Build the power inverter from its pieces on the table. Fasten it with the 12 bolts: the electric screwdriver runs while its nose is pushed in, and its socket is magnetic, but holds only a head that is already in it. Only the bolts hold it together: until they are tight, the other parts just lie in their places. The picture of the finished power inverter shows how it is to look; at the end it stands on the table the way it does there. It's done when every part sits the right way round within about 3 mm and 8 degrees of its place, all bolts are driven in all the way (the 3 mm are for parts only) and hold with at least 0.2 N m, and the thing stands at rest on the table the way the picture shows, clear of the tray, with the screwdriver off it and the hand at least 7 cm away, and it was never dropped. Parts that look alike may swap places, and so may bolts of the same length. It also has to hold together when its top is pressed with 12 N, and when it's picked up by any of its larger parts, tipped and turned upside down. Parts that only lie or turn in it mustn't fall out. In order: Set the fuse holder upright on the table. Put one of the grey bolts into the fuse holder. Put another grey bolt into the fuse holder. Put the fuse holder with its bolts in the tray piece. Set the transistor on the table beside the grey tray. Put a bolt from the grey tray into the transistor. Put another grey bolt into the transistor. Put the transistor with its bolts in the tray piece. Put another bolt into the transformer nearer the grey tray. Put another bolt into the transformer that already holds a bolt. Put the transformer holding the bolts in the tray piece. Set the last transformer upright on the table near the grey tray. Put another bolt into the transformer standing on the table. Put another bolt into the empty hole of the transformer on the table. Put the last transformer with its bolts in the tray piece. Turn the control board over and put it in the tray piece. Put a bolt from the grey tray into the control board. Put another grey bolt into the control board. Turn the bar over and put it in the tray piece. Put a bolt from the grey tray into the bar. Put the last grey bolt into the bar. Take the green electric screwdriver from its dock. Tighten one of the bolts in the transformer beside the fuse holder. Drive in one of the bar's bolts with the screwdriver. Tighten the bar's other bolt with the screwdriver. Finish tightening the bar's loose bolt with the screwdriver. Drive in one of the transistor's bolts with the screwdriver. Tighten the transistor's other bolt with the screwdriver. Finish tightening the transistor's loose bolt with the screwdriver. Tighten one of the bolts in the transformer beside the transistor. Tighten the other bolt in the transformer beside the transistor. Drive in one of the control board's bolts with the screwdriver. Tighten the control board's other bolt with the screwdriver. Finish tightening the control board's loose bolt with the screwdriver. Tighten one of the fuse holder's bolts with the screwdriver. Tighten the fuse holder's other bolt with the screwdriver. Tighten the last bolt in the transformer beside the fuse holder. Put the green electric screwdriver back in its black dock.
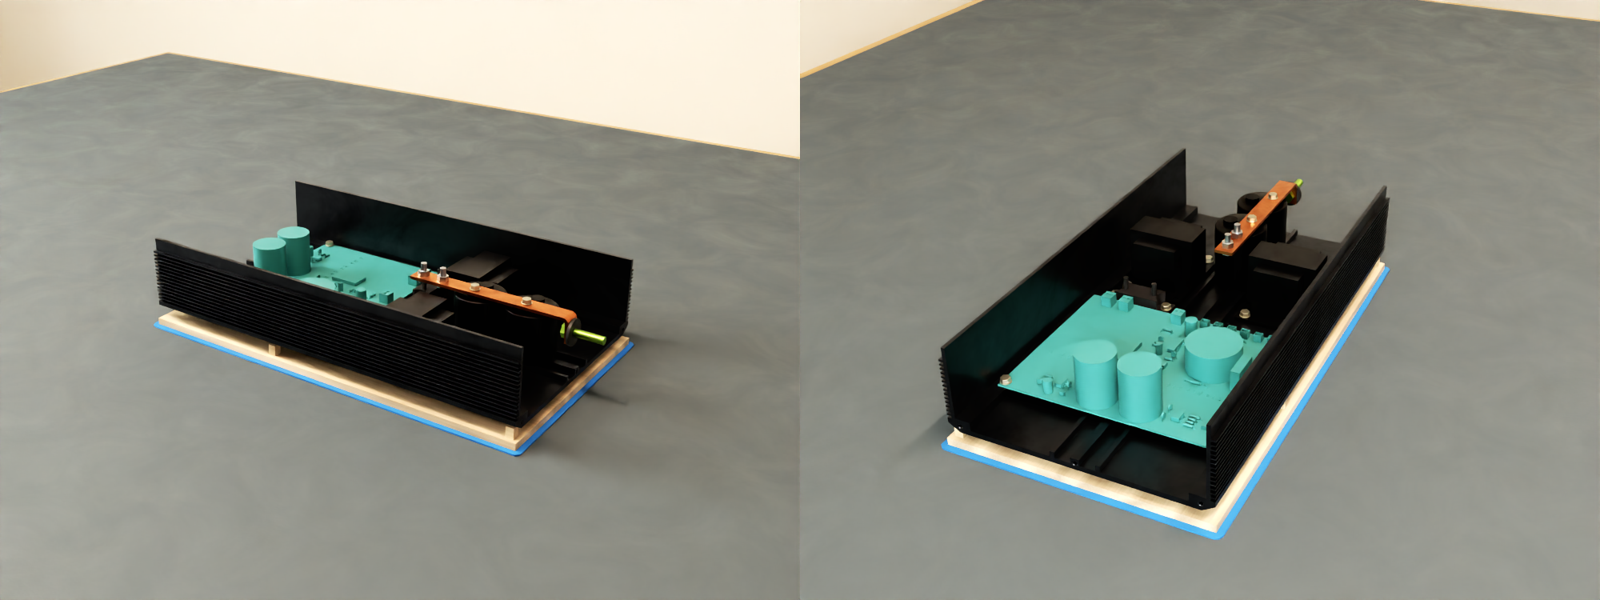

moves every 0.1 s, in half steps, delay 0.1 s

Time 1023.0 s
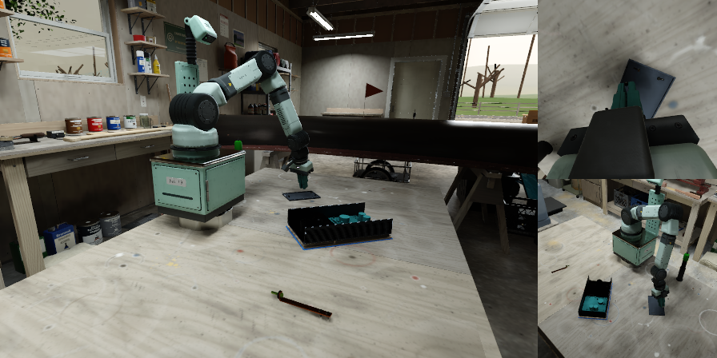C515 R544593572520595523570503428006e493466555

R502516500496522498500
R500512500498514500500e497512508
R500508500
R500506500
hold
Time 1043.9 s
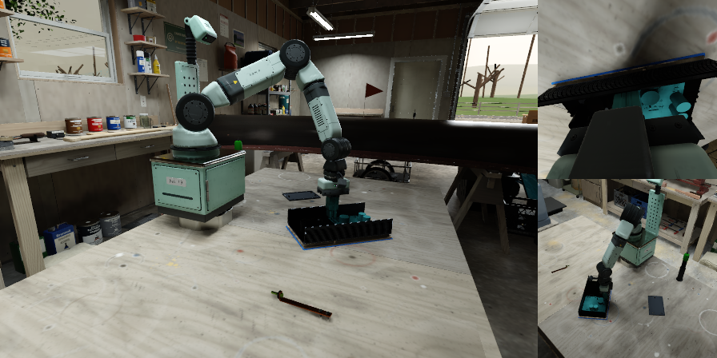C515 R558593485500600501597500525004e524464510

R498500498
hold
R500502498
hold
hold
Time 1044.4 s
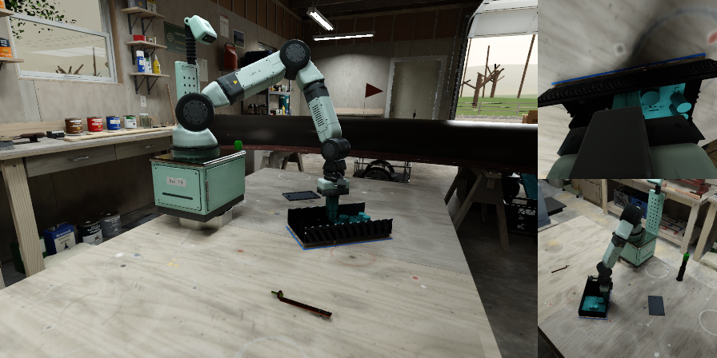C515 R558593485500600501597500525004e524464509

hold
R500500502
hold
R500502500
hold
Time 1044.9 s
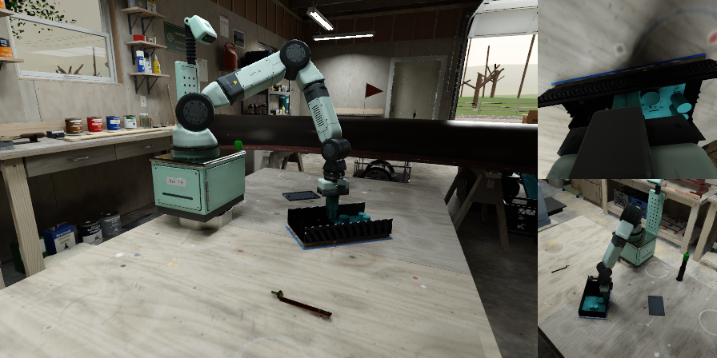C515 R558593485500600501597500525004e524465510

R500500500
hold
Re494524553
hold
R502502502
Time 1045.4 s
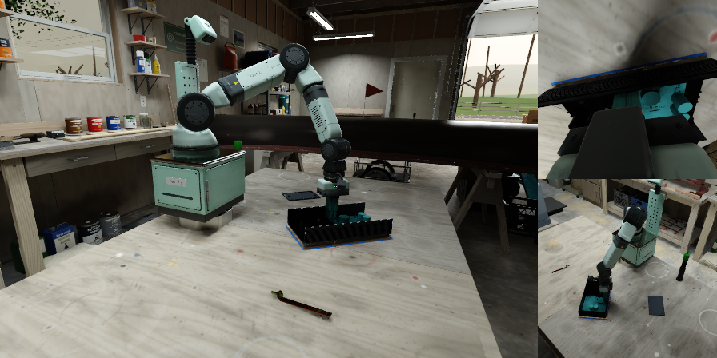C515 R558593485500600500597500525004e523468516

hold
R500502500
hold
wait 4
R502502500
hold
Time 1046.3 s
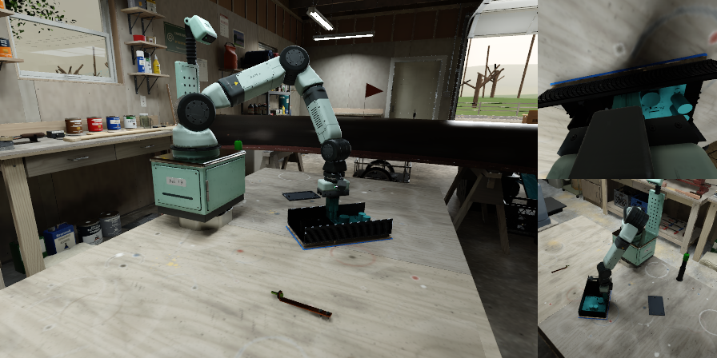C515 R558593485500600501597500525004e523468516

hold
R500500500
hold
hold
R498502500
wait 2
R500500498
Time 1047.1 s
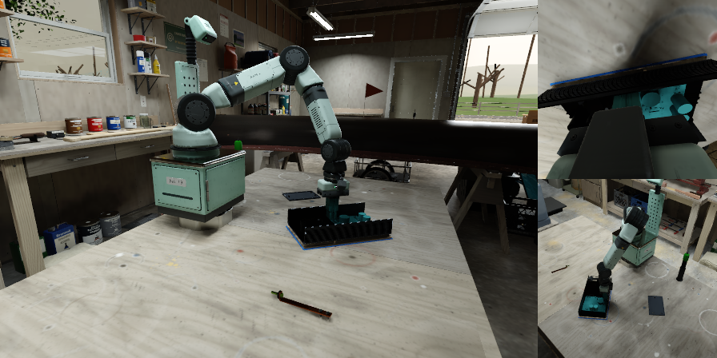C515 R558593485500600501597500525004e523468516

hold
hold
R502502500
hold
hold
R500500502
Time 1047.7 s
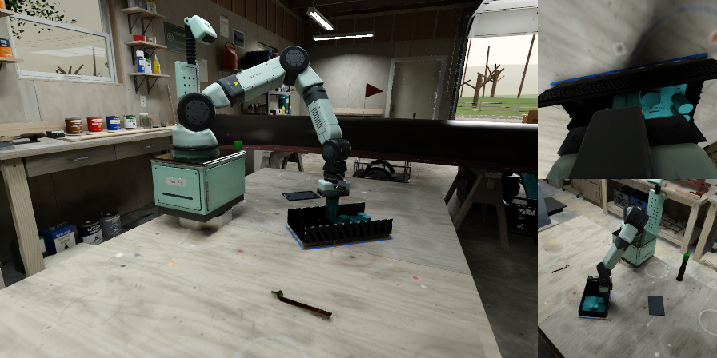C515 R558594485500600501597500525004e524468516

hold
hold
hold
hold
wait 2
Re499508512
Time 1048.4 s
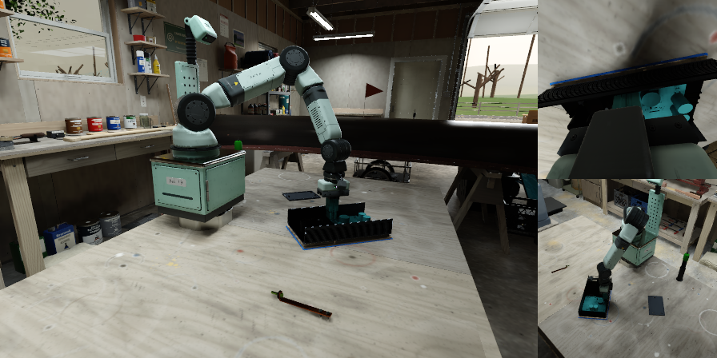C515 R558594485500600500597500525004e523468516

hold
R500500500500500500515
R500500500500500500505
hold
hold
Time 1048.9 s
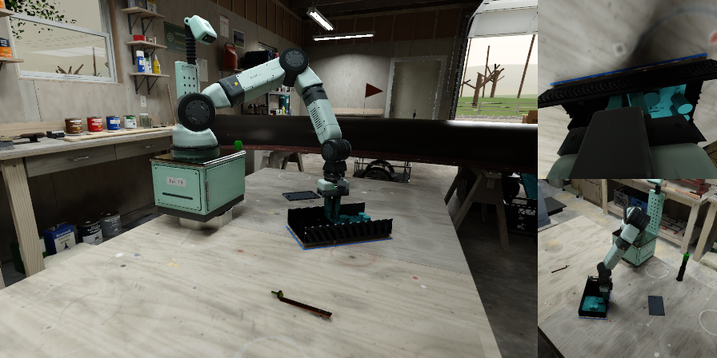C515 R558593485500600500597500525009e523469518

hold
R500496500
R502490500500500500503
R504476498
R506464497500500500504
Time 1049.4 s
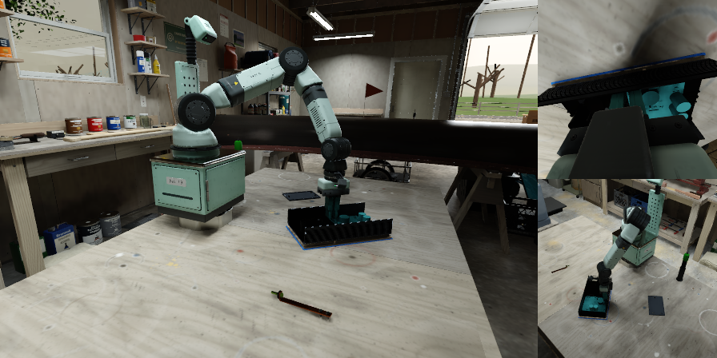C515 R559591485500600501597500525012e522467518

R504464500
R500474502
R498484502
hold
hold
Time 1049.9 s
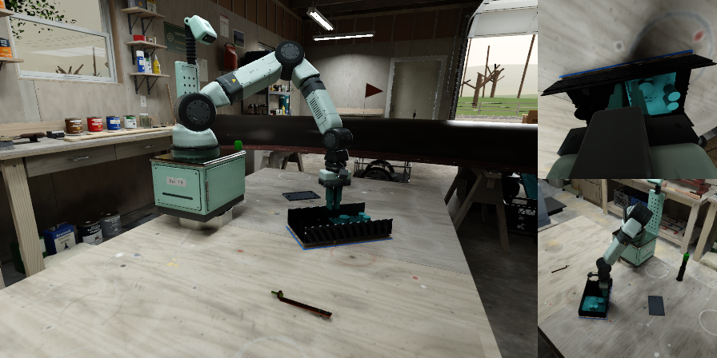C515 R559585485500600501597500525016e520463519

hold
hold
hold
hold
hold
hold
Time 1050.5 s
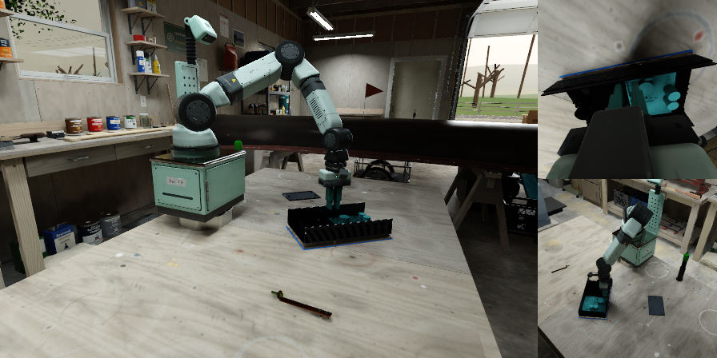C515 R559585485500600501597500525016e520463519

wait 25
R500494500
R500488500
R509482505500502496500
R519476512501504492504
R537472522500506486500
R556472530502510478500
